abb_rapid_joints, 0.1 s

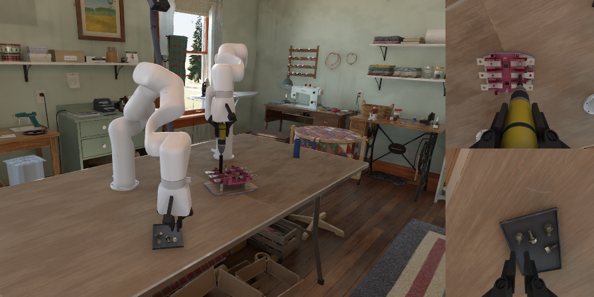R joints 27 38 -48 106 37 61 12, 570 -441 820, -10 12 -99, -78 -63 0, 12. L joints 37 0 11 110 0 71 26, 373 -27 1029, 0 1 -100, -38 -92 -1, 35. Camera 1310 -1024 1345, -66 70 -28, 72 69 3
T_ROB_R: MoveAbsJ [26.7,38.2,-47.6,105.9,37.5,60.5,12.2], vmax, fine, tool0;
T_ROB_R: g_MoveTo 12.0;
T_ROB_L: MoveAbsJ [37.4,-0.1,11.5,110.0,-0.1,70.7,26.5], vmax, fine, tool0;
T_ROB_L: g_MoveTo 35.3;

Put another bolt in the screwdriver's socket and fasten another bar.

T_ROB_L: MoveAbsJ [37.4,0.0,11.5,110.0,0.0,70.8,26.5], vmax, fine, tool0;
T_ROB_L: g_MoveTo 20.2;
